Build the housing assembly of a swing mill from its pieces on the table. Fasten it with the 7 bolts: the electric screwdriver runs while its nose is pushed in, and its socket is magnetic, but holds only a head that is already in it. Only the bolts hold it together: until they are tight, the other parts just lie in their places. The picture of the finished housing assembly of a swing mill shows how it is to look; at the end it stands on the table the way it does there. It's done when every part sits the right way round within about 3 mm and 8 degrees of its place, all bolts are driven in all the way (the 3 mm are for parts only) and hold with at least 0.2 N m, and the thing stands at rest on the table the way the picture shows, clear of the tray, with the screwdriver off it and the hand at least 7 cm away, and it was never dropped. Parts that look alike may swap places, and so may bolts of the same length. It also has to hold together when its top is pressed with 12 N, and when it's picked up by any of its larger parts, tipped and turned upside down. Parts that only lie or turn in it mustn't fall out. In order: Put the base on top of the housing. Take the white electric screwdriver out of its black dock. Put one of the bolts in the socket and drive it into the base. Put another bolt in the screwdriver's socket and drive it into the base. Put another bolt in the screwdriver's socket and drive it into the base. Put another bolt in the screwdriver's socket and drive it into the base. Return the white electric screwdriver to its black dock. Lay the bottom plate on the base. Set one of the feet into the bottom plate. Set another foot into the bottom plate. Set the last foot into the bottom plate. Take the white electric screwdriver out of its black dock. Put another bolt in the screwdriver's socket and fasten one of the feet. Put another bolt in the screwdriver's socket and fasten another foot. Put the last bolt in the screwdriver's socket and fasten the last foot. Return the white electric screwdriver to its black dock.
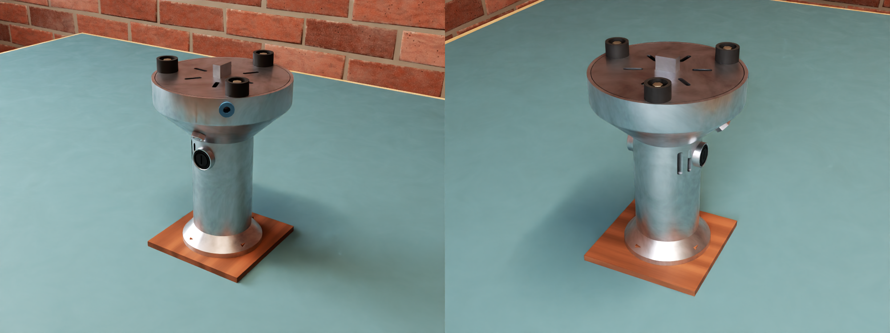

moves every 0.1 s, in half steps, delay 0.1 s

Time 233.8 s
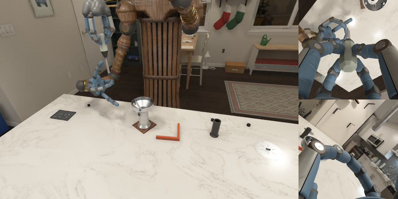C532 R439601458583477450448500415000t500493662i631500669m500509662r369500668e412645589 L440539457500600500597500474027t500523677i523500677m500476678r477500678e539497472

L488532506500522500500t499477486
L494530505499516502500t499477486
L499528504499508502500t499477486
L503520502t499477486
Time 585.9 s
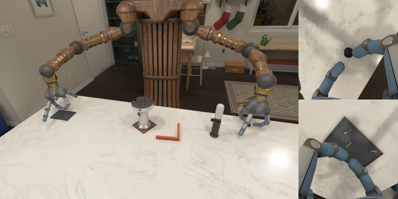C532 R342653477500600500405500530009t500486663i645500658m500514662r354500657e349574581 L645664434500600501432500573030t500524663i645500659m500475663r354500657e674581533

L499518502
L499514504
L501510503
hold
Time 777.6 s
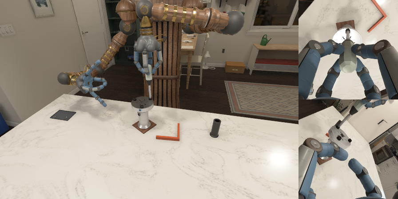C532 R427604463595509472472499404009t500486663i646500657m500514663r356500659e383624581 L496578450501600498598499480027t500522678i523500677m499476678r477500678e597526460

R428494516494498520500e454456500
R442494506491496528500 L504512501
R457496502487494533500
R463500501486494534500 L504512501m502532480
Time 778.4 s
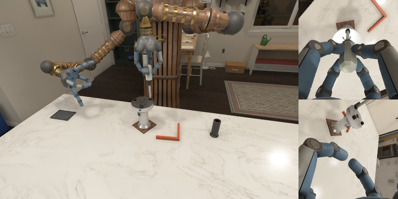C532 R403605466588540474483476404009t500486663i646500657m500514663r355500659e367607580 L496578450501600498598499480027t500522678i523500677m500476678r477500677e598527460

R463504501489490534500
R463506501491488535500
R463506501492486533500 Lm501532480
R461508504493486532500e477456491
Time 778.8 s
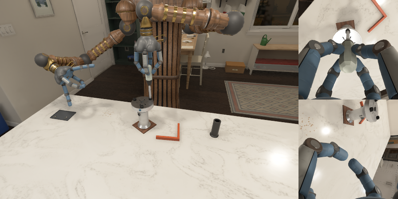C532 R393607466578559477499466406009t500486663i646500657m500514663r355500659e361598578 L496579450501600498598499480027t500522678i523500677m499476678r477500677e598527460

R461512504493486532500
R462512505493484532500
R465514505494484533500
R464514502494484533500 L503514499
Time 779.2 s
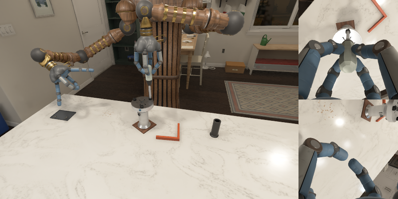C532 R384610467565574482518462409009t500486663i646500657m500514663r355500659e357590577 L496579450501600498598499480027t500522678i523500677m499476678r477500677e598527460

R466516501494482533500 Lr531499480
R466520501497480532500e487464491 L503512502
R464524502498480530500 Lr531500480
R464526502498480530500
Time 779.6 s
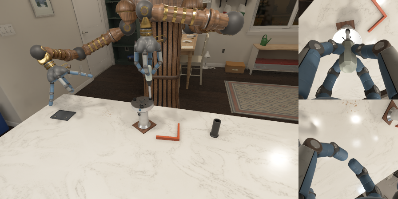C532 R375615467548587486539465415009t500486663i646500657m500514663r355500659e354583576 L496579450501600498598499480027t500522678i523500677m499476678r477500677e598527460

R466528501498480530500 L504512501
R464528499500480532500
R464530499501480530500 L503512502
R464536499504480529500
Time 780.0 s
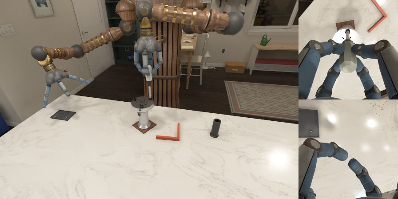C532 R366622467529595492559475423009t500486663i646500657m500514663r355500659e353578574 L496579450501600498598499480027t500522678i523500677m499476678r477500677e598527460

R463540501504478529500e495478487
R460546502504476529500 Lt500477487i474507483m510532480r534494479
R456552504505476525500 Li475508484m512532480r534493479
R456560501502474518500 L503510502503500499500i473505483m507532480r534495479
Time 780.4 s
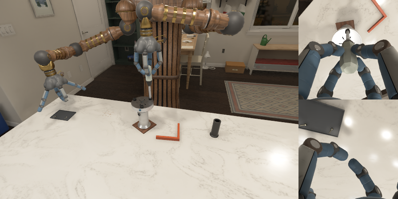C532 R356631467509600498575492434009t500486663i646500657m500514663r355500659e352575572 L496579450501600498598498481027t500522678i522497676m496476678r475502678e598527460

R460566502499474512500 Li470502482m503532480r532498480
R473566503501482506500e507516497 L504512501i469500481m499532480r530500481
R487558505501492503500
R498544503
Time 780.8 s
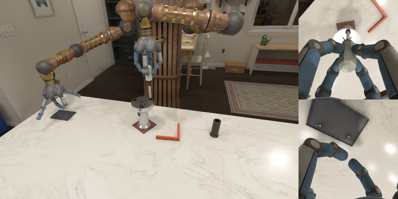C532 R347646468501600500586500449009t500486663i646500657m500514663r355500659e353577572 L496579450501600499598498481027t500522678i524501677m502476678r478499677e598527460

R502530504
R502514501
Lr530500481
L502512501m499532480
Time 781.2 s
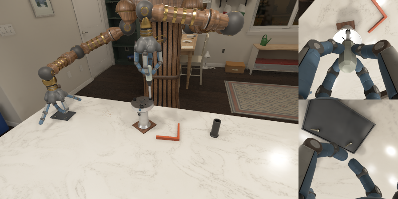C532 R346653468500600500586500449009t500486663i646500657m500514663r355500659e354580572 L496579450501600499598499481027t500522678i524501677m501476678r478499677e598527460

Li469499480
Lt500477486m498532480r530501481
Li469499481
hold
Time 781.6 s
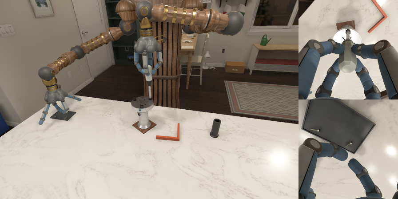C532 R346653468500600500586500449009t500486663i646500657m500514663r355500659e354580572 L496579450501600499598499481027t500522678i524500677m501476678r478500677e598527460

hold
hold
hold
hold
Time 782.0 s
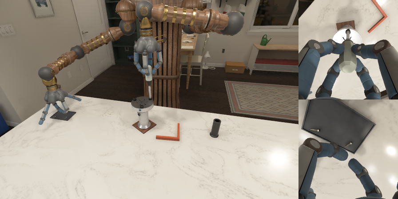C532 R346653468500600500586500449009t500486663i646500657m500514663r355500659e354580572 L496579450501600499598499481027t500522678i524500677m500476678r477500677e598527460

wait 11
Lr530501481
hold
hold
hold
hold
hold
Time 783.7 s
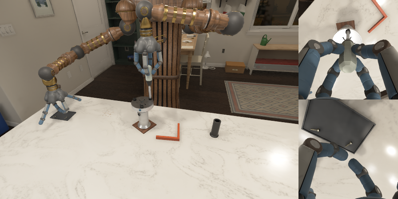C532 R346653468500600500586500449009t500486663i646500657m500514663r355500659e354580572 L496579450501600499598499481027t500522678i524500677m500476678r477500677e598527460

Lm499533480
Lt501477486
Lt501477486
Lt501477486
Lt501477486
Lt501477486
Lt501477486
Lt501477486
Lt501477486
Lt501477486
Lt501477486
Lt501477486
Lt501477486
Lt501476486
Lt501476486
Lt501477486
Lt501477486
Lt501476486m499533479
Lt501476486
Lt501476486
Lt501476486
Lt501476486
Lt501476486
Lt501476486
Lt501476486
Lt501476486
Lt501476486
Lt501476486
Lt501476486
Lt501476486
Lt501476486
Lt501476486
Lt501476486
Lt501476486
Lt501476486
Lt501476486
Lt501476486
Lt501476486
Lt501476486
Lt501476486
Lt501476486r530500482
Lt501476486
Lt501476486
L503514502500500500500t501476485m499533479
Lt501476485
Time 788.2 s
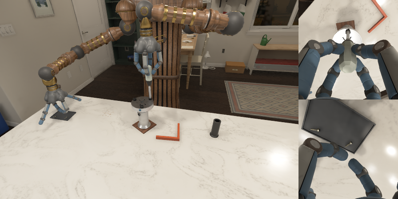C532 R346653468500600500586500449009t500486663i646500657m500514663r355500659e354580572 L496579450501600499598499481027t500522678i524499677m499476678r477500677e598527460

Lt500477487m501532480r531500480
hold
hold
hold
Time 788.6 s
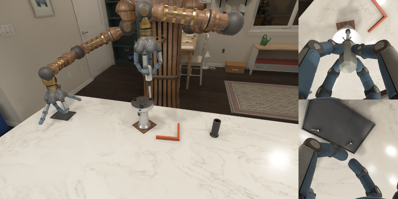C532 R346653468500600500586500449009t500486663i646500657m500514663r355500659e354580572 L496579450501600498598499481027t500522678i524499677m499476678r477500677e598527460

hold
L504512501
hold
hold
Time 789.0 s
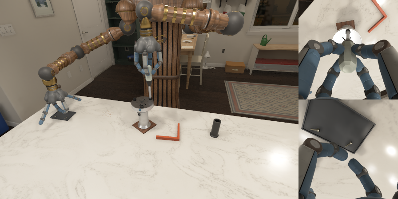C532 R346653468500600500586500449009t500486663i646500657m500514663r355500659e354580572 L496579450501600498598499481027t500522678i524499677m499476678r477500677e598527460

hold
hold
hold
hold
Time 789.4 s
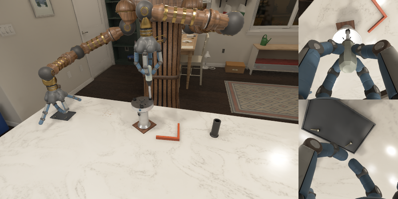C532 R346653468500600500586500449009t500486663i646500657m500514663r355500659e354580572 L496579450501600498598499481027t500522678i524499677m499476678r477500677e598527460

hold
hold
hold
hold
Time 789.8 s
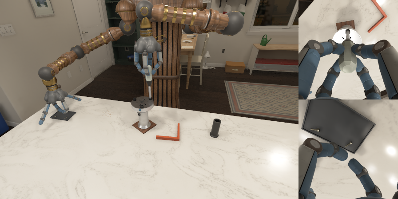C532 R346653468500600500586500449009t500486663i646500657m500514663r355500659e354580572 L496579450501600498598499481027t500522678i524499677m499476678r477500677e598527460

hold
R502508501500498500500
R499524502500494500500
R499538502500492500500
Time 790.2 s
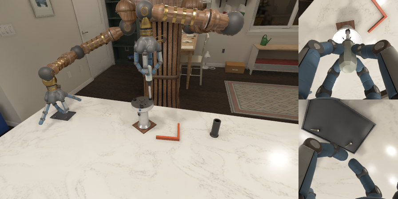C532 R346654468500600500586500450009t500486663i646500657m500514663r355500659e354581572 L496579450501600498598499481027t500522678i524499677m499476678r477500677e598527460

R499548502500492500500
R499546502499494502500e507514493
R500536500
R502524501
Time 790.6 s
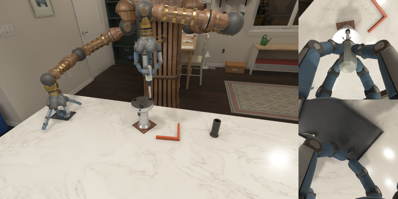C532 R346664468500600500589500455009t500486663i646500657m500514663r355500659e356584572 L496579450501600498598499481027t500522678i524499677m499476678r477500677e598527460

R504516501
R502506501
hold
Rm500501501
